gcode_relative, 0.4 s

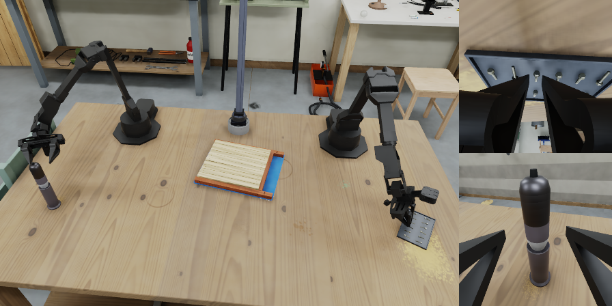R 473 -664 166, 91 33 -26, 34 -94 0, 60. L 503 628 25, 27 45 -85, -87 50 -1, 13. Camera 1300 84 1005, -74 -7 -66, -10 100 0

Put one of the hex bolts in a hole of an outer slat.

T2 G91 G1 X-0.3 Y0.4 Z-8.1 A0.2 B-0.2 C0.0 S12.5
